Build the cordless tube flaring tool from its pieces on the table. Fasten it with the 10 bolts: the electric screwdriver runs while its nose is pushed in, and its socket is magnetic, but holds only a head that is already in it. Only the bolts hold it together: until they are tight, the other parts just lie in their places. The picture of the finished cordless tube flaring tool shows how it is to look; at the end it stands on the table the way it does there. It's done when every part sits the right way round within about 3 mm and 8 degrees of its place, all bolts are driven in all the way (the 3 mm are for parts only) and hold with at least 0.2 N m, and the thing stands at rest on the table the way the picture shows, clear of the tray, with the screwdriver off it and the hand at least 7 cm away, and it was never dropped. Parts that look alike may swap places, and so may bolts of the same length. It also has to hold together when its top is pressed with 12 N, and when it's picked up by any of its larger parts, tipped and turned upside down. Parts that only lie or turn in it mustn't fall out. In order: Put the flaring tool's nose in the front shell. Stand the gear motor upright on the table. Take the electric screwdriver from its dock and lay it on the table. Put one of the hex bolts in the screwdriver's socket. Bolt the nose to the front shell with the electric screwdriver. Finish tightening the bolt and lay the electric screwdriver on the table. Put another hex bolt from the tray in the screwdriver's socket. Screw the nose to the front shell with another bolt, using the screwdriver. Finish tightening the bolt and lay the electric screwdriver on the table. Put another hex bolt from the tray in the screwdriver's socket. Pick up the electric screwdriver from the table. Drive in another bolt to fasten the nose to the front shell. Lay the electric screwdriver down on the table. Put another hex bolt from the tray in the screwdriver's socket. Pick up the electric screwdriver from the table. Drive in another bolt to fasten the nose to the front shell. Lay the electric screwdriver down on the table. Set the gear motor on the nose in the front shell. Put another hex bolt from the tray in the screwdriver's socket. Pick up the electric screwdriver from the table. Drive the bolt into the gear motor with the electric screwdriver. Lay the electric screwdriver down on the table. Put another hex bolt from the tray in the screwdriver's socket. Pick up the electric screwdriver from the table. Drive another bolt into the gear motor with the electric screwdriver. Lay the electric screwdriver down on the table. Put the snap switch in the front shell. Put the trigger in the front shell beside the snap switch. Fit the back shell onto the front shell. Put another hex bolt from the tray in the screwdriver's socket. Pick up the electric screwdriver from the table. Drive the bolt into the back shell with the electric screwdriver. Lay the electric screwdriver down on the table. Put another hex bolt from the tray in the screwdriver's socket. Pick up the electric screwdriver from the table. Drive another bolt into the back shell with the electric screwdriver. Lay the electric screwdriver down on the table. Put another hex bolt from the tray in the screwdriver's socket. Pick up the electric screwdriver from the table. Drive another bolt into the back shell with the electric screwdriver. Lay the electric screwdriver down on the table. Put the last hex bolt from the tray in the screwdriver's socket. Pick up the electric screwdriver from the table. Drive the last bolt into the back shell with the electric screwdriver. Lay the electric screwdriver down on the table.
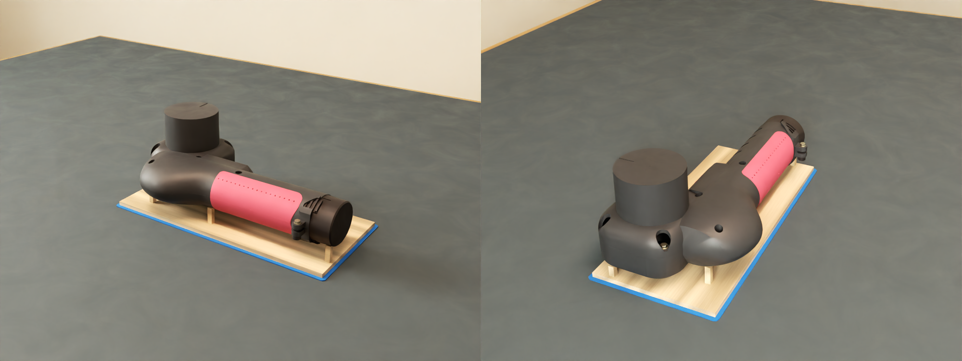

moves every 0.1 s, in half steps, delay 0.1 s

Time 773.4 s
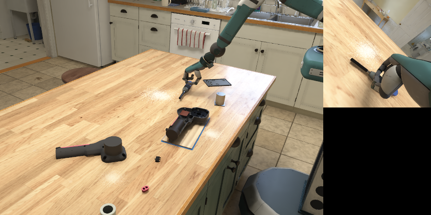C528 R546647594498600495407500537000t518539606i519551608m506545565e619520576

hold
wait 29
Ri501497498
hold
hold
hold
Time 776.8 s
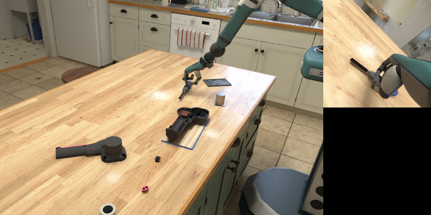C528 R546647594498600495407500537000t518539606i520551608m506545565e619520576

R500494500t501503499i500496498
R500474496502498502500t501504498i500496497m500500499
R497458484503496508500i501495497m500500498
R484462454504492522500
R471480425507488535500
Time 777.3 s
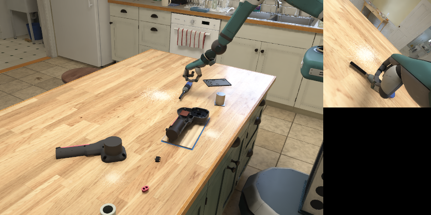C528 R544641590491600497406493534000t518539606i520551608m506545563e621515573

R462496406506484541500
R463506402504484541500
R468526411503486538500m500501500
R474550427501488532500
R475576460500494518500
